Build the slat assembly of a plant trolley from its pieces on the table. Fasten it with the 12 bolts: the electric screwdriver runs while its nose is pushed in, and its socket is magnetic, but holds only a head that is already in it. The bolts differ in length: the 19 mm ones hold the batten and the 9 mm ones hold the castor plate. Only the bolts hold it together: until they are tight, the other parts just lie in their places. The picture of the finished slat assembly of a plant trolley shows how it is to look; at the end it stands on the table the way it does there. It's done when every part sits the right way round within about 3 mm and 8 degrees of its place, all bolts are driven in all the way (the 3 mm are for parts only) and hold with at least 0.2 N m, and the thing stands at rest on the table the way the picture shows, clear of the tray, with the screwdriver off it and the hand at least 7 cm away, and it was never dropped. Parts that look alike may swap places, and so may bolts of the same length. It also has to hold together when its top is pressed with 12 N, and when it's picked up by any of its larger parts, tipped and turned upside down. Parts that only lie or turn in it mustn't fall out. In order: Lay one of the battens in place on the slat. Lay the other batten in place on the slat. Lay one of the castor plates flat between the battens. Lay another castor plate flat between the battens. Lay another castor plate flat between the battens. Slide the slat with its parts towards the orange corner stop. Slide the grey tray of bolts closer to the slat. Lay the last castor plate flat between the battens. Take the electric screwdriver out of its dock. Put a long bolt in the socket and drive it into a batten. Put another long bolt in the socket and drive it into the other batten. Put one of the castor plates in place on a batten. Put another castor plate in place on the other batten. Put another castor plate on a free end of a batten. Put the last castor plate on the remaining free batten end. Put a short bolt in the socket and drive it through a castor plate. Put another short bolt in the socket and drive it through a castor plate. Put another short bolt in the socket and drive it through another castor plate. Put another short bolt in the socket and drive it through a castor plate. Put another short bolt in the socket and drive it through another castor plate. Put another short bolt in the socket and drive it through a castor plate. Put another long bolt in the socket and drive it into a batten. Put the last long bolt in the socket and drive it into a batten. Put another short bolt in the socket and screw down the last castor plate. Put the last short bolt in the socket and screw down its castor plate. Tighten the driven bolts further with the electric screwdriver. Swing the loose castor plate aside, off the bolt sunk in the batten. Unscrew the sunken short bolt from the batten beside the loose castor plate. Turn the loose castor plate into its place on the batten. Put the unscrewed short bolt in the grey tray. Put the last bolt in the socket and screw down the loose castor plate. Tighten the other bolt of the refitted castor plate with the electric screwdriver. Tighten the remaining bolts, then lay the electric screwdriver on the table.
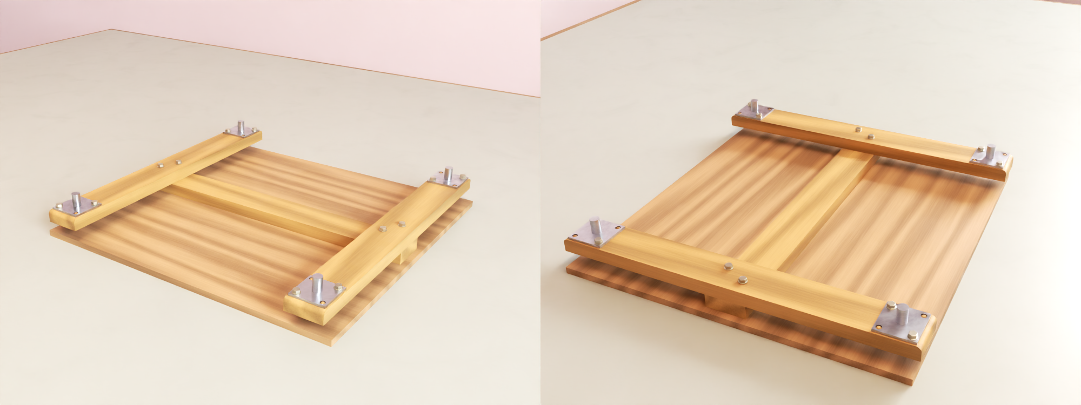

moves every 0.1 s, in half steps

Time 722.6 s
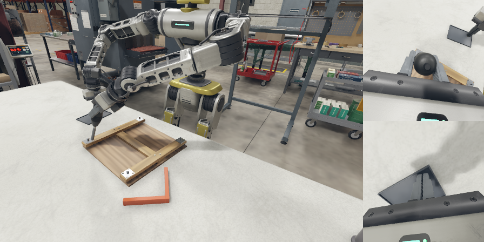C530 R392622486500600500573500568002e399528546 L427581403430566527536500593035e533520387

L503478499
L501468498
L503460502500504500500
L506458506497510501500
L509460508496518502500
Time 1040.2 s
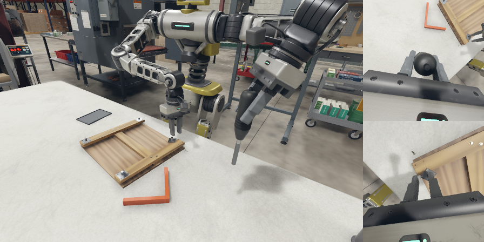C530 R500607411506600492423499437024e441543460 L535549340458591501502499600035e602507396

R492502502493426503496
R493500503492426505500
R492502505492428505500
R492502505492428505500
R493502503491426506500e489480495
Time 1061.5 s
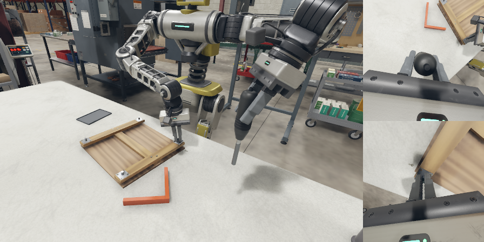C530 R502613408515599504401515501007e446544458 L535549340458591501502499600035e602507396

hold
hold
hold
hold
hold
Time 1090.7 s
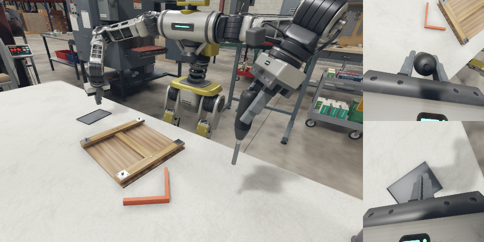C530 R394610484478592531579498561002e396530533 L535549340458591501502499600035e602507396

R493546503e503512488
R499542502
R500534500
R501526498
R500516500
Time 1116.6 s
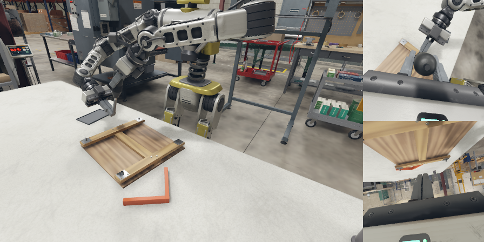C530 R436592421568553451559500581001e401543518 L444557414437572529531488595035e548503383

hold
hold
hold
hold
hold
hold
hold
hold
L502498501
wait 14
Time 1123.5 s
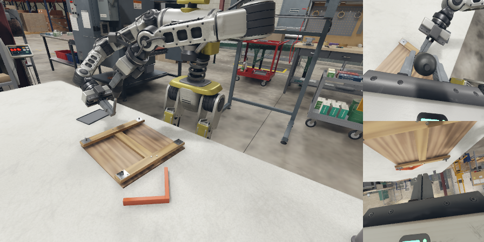C530 R436592421569553450559500581001e401543518 L444557414437572529531488595035e548503383

hold
hold
hold
R500500500500500500514
R500500500500500500512
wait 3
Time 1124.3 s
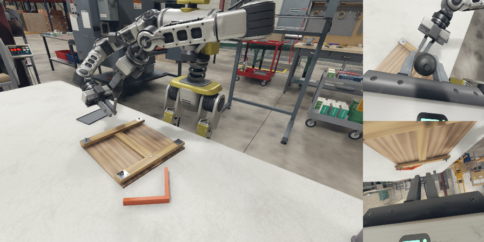C530 R436592421569553450559500581013e401543518 L444557414437572530531488594035e548503383

R496496502
R490492508499498502500 L501496498
R480486518494494510504
R472484527490486520500 L503498499
R466484536484476533500 L512500500498504499500
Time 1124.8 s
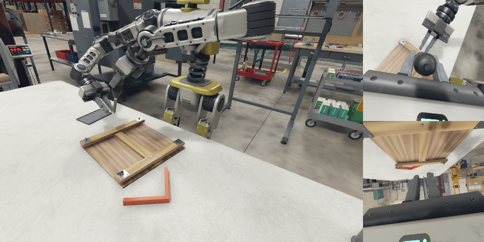C530 R431589425566558452552510585017e400541521 L444557414437572530531488594035e548503382

R463484541480466544500 L523502500497510498500
R462486542478458550500 L540506499494516499500
R462488542478452555505 L558510498492522497500
R462488542480448556500 L572512498490530494500e548504499
R460488541482444552500e491468515 L583514499488534493500
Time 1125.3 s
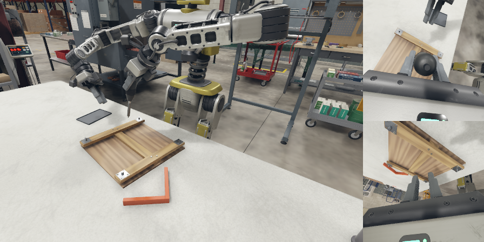C530 R422586435553576463508540592022e397533527 L456559414445576535546492588035e556505382

R459490543486442550500 L585516499488534493500
R459490543488440549500 L586516497488534493500
R459496543492438547500 L588520498486534492500
R458496545494436543505 L588520495486534492500
R458496545498434541500 L588520495488536493500
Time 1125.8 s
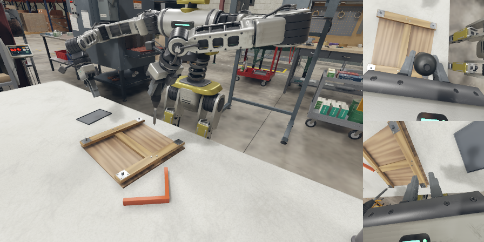C530 R411584447532592478442537572024e395526531 L479564413462584540571498571035e571506383

R457496544499432539500 L588518495488536493500
R458498542503430537497 L586518494488534493500
R459498540507430535500 L581520494488532493500e544496513
R465498537510436530500 L569522495490528494500
R470498533510446525500 L553524498491522495500
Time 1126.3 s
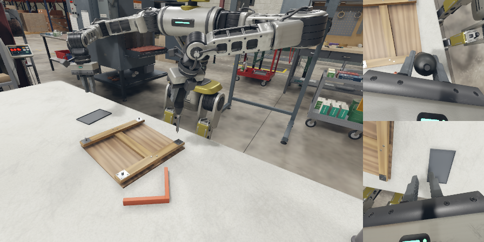C530 R399583459506600496402507517024e395521533 L502570411480590539589500545035e583506386

R477500526508460517500 L534526498495512497500
R485496517505474510500 L517524499498506499500
R493498507504488505500 L506520499
L501512498
L498504499498500499500
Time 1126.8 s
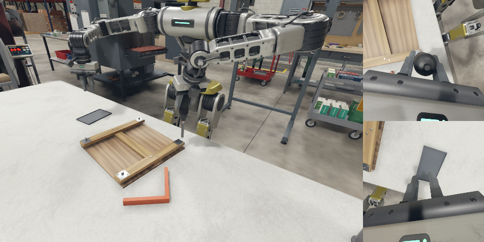C530 R397583462500600500400500501024e395521534 L506575410483591538591500541035e585509387

hold
hold
hold
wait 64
L503502499
L503510499
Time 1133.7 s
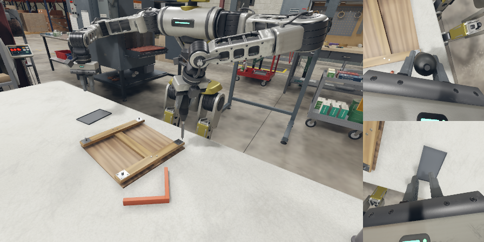C530 R397583462500600500400500501024e395521534 L506576410483591538591500541035e585509387

L503514499
L500512500
L500506500
L503504499
L503502499
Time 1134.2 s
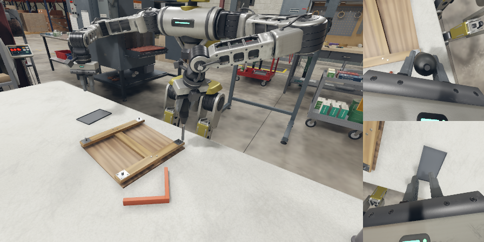C530 R397583462500600500400500501024e395521534 L506579410483591538591500541035e585510387

L499502502
hold
L499502497502500501500
L504500498
L503496502
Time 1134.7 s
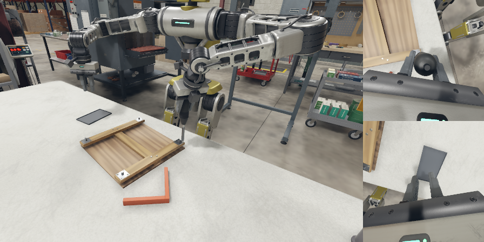C530 R397583462500600500400500501024e395521534 L506579410483591538591500541035e585510387

L501496506
R499500502 L496498502
L498500499501500498500
L504500498
hold
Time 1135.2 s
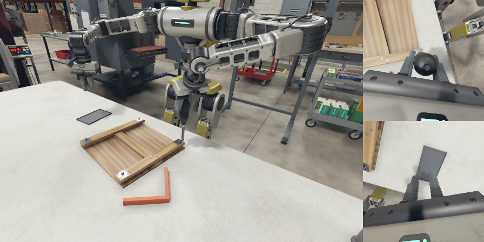C530 R396583462500600500400500501024e395521534 L506579410483591538591500541035e585510387

L502498501
L499498502
hold
hold
hold
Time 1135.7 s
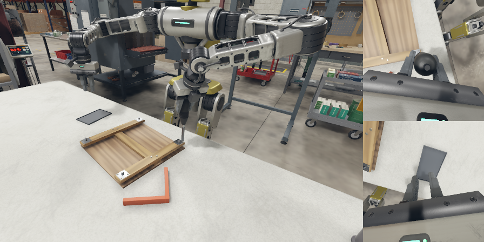C530 R397583462500600500400500501024e395521534 L506579410483591538591500541035e585510387

hold
hold
hold
hold
hold
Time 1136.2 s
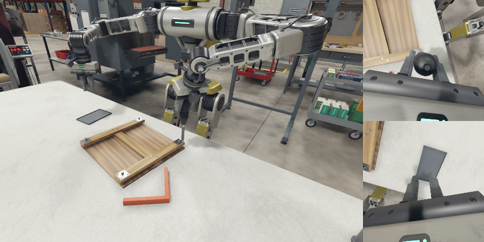C530 R396583462500600500400500501024e395521534 L506579410483591538591500541035e585510387

hold
L500502500
L500504500
L501506503
L501506503
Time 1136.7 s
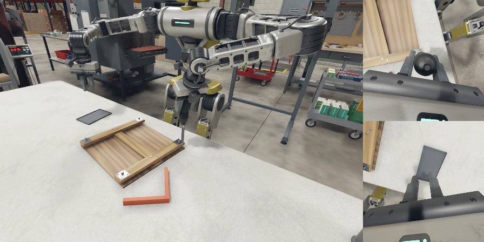C530 R397583462500600500400500501024e395521534 L506580410483591538591500541035e585511387

L501510503
L502512501
L502510501
L502508501
hold
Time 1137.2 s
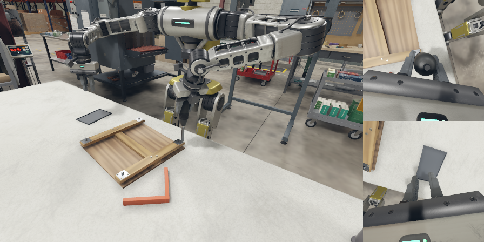C530 R397583462500600500400500501024e395521534 L506581410483591538591500541035e584511387

hold
L502508501
hold
hold
hold
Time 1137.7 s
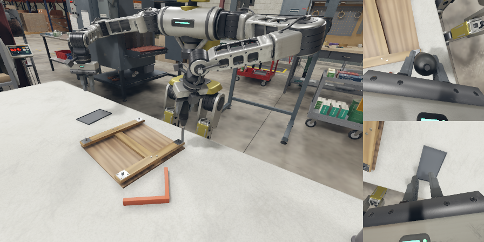C530 R397583462500600500400500501024e395521534 L506581410483591538591500541035e584511387

hold
hold
L501508503
hold
hold
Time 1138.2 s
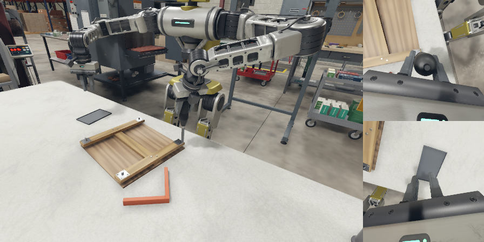C530 R397583462500600500400500501024e395521534 L506581410483591538591500541035e584511387

hold
hold
L502508501
hold
hold
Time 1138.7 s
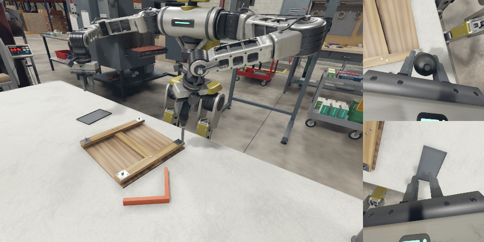C530 R397583462500600500400500501024e395521534 L506581410483591538591500541035e584511387

L501508503
hold
L502510501
hold
hold
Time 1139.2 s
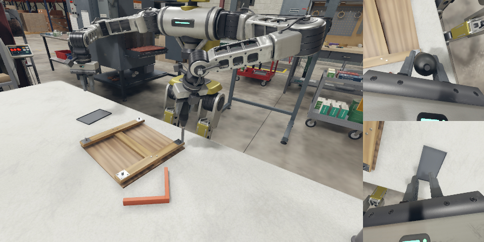C530 R397583462500600500400500501024e395521534 L506582410483591538591500541035e584511387

L501508503
hold
hold
hold
hold
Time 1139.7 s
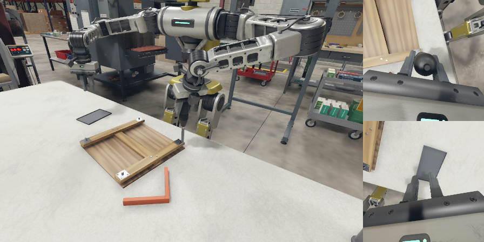C530 R397583462500600500400500501024e395521534 L506582410483591538591500541035e584511387

L502508501
hold
L502510501
hold
hold
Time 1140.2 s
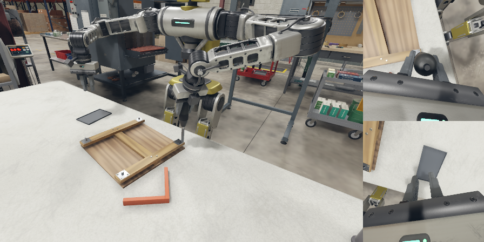C530 R397583462500600500400500501024e395521534 L506582410483591538591500541035e584511387

hold
hold
hold
hold
hold
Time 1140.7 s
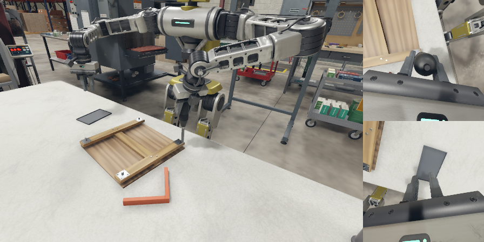C530 R397583462500600500400500501024e395521534 L506582410483591538591500541035e584511387

L502510501
hold
hold
hold
hold
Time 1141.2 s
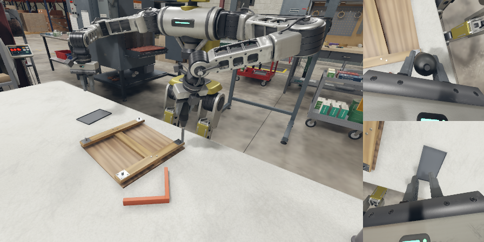C530 R397583462500600500400500501024e395521534 L506582410483591538591500541035e584511387

hold
hold
hold
hold
hold
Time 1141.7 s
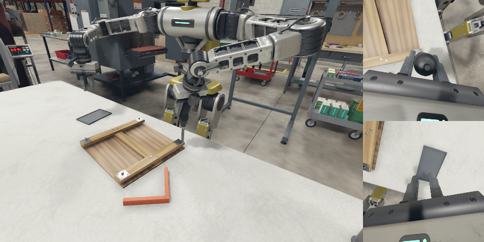C530 R397583462500600500400500501024e395521534 L506582410483591538591500541035e584511387

hold
hold
hold
hold
hold
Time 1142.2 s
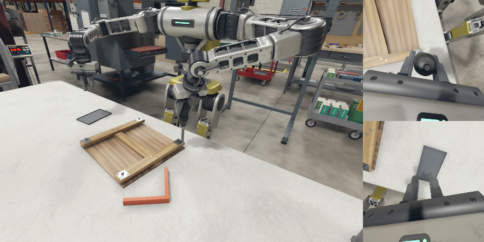C530 R397583462500600500400500501024e395521534 L506582410483591538591500541035e584511387

hold
hold
hold
hold
hold
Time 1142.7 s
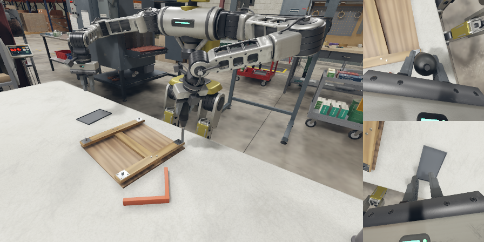C530 R397583462500600500400500501024e395521534 L506582410483591538591500541035e584511387

hold
hold
hold
hold
hold
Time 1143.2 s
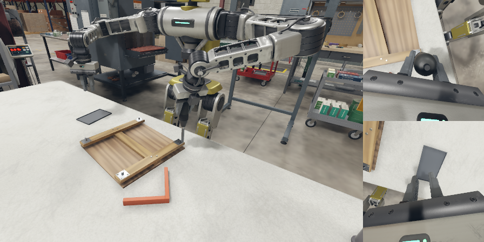C530 R397583462500600500400500501024e395521534 L506582410483591538591500541035e584511387

hold
hold
hold
hold
hold
